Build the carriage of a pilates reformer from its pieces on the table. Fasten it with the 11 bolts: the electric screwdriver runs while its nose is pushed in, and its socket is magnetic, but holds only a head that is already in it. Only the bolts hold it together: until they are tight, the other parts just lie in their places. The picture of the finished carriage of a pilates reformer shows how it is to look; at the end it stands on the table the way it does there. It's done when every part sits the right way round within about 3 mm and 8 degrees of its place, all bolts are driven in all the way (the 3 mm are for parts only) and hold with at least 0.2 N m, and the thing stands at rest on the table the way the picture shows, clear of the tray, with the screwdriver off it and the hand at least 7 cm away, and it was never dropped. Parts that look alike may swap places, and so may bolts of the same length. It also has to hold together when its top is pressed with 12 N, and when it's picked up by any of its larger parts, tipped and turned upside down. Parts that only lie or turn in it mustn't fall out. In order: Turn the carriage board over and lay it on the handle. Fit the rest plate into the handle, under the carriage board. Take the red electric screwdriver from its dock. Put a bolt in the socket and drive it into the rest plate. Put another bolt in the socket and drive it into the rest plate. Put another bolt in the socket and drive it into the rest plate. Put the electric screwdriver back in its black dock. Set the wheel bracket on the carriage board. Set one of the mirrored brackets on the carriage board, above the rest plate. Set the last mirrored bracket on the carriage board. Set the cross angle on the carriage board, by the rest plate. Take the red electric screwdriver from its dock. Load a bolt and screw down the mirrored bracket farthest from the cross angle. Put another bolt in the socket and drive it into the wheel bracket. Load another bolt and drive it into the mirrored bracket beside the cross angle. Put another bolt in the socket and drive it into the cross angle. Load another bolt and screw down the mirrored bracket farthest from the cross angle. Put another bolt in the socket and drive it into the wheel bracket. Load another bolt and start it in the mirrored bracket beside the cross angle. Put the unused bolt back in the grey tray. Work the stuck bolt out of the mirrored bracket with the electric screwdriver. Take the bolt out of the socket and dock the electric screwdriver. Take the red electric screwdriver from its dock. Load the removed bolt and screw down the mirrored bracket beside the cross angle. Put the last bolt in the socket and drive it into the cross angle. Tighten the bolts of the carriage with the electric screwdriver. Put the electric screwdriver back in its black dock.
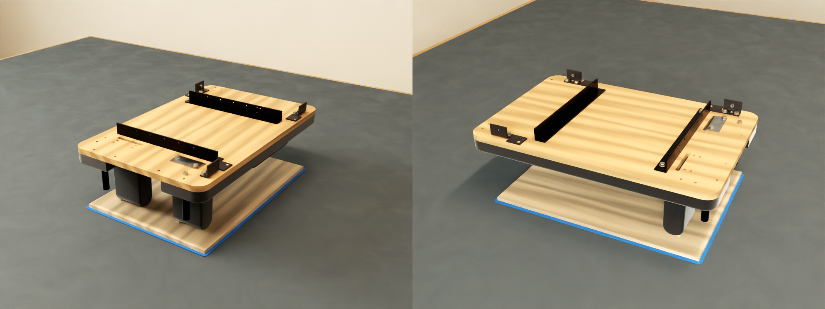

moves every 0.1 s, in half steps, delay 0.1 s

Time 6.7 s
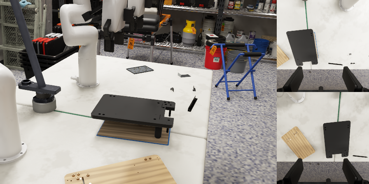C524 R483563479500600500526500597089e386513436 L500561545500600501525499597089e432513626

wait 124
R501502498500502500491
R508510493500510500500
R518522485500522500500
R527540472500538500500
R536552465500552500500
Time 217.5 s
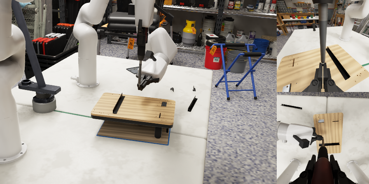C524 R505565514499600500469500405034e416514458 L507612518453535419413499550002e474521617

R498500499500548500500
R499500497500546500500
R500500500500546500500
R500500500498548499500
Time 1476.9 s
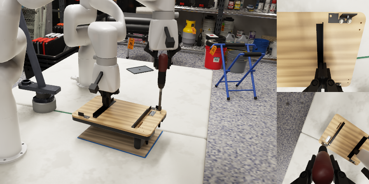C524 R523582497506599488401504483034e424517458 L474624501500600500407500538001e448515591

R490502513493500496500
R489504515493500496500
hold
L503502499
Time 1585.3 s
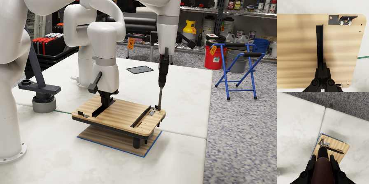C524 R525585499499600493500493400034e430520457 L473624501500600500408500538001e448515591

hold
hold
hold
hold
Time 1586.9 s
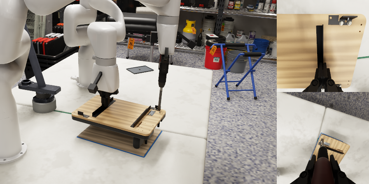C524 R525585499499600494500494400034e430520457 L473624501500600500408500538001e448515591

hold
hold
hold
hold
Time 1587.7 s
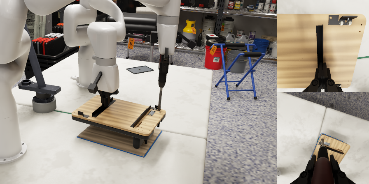C524 R525585499499600494500494400034e430520457 L473624501500600500408500538001e448515591

hold
hold
hold
hold
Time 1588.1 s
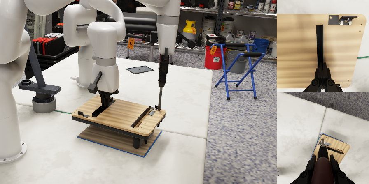C524 R525585499499600494500494400034e430520457 L473624501500600500408499538001e448515591

hold
R500502500
hold
hold
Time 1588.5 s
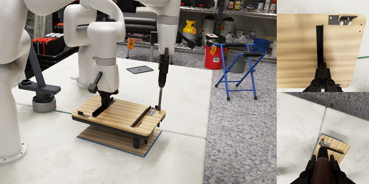C524 R525585499499600494500494400034e430520457 L473624501500600500408500538001e448515591

hold
hold
hold
hold
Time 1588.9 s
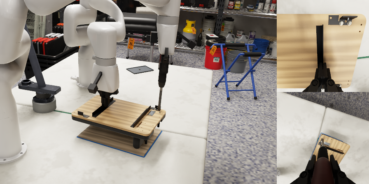C524 R525586499499600494500494400034e430520457 L473624501500600500408500538001e448515591

hold
hold
L501502498500500500514
L501502498500500500508
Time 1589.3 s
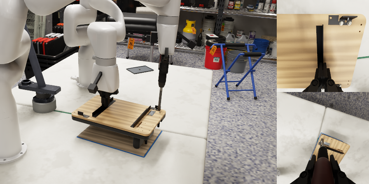C524 R525585499498600494500494400034e430520457 L473624501500600500408500538003e448515591

hold
hold
hold
hold
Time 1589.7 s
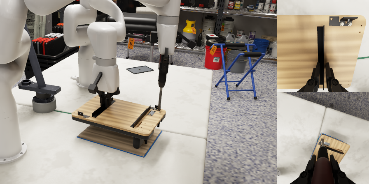C524 R525585499499600494500494400034e430520457 L473624501500600500408500538014e448515591

L499500502
L499494502
L499488502
L500480500
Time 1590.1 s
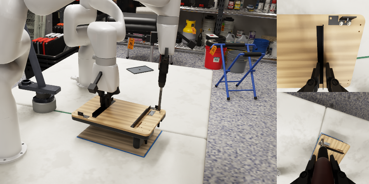C524 R525585499499600494500494400034e430520457 L473623501500600500408500538014e447514592

L500474500
L502462501
L503458506
L506456517
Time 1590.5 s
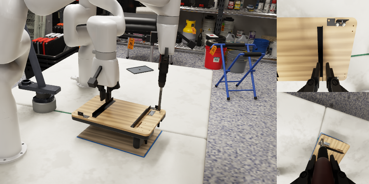C524 R525585499499600494500494400034e430520457 L474616501500600500408500538014e445513595

L506464538
L510472559
L515480575
L520492590
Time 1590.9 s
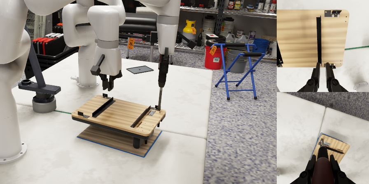C524 R525586499498600494500494400034e430520457 L475610513500600500408500538014e437511605

L524496594499498502500
L522502586501496505500
L523504573504490509530
L526502556507482516500
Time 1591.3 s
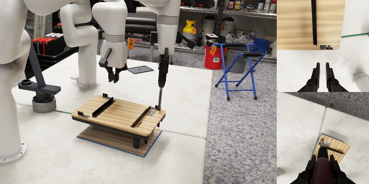C524 R525585499498600494500494400034e430520457 L480610531497600500406497535015e428512615

L528502539509474524500
L532502516509468533500
L536506502509460540500
L535506490506458542500
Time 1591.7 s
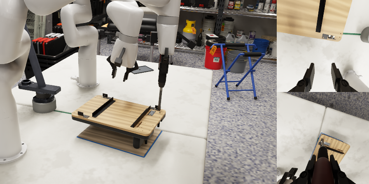C524 R525585499498600494500494400034e430520457 L486610536475597502404475513044e436511609

L536506489503456543500
L536504489499456543500
R502502501503504499500 L537504487496454544500
R502502501503516499500 L538504485491456543500
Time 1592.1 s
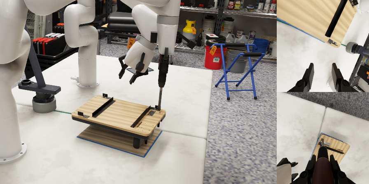C524 R525586499498600493498493400034e431520457 L495611533445582486420443481044e451513601

R500502500504526498500 L537504484489456544500
R500502500504530498500 L538504485485456542500
R500502500502530497500 L538504485482454540500
R502502501501530498500 L537502484476454537500
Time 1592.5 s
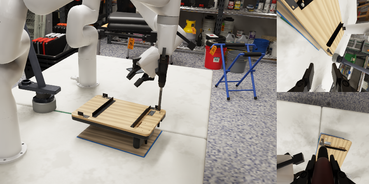C524 R525585499498600494480494402034e430520458 L502612530433564462445423468044e463517597

R500502500501532498500 L539502488475454536500
R501502498501532498500 L540502486471456534500
R500502500502530497500 L540502486469456531500
R501502498501530498500 L542504487467456530500
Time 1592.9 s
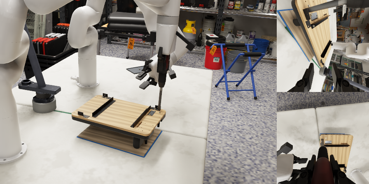C524 R525586499499600494456494410034e430520458 L511612527440533427479406475044e472521598

R502502501501530498500 L537506487466456527500
R502502501501530498500 L531512486469462522500
R500500500502532497500e499500493 L522518482475470516500
R500502500502530497500 L513530482481478510500
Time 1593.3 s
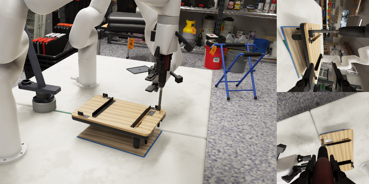C524 R525586499498600494439494421034e430520458 L517614524456511411496401490044e480525599

R500502500501530498500 L504538481488486505500
R500504500501530498500 L496550479494492503500
R500502500501530498500 L491550479
R500502500501530498500 L492548482
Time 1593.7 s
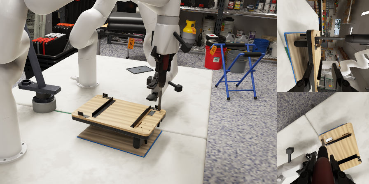C524 R525586499498600494422495438034e430520458 L517625520462504408499400496044e487531596

R501502498502530497500 L495538485
R503500499501530498500 L494528490
R502502501501526498500 L497520494
R500502500501514498500 L499508497
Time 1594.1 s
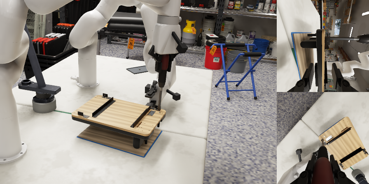C524 R525585499498600494411496454034e430520458 L516630518462505408498400496044e490535595

hold
hold
hold
hold
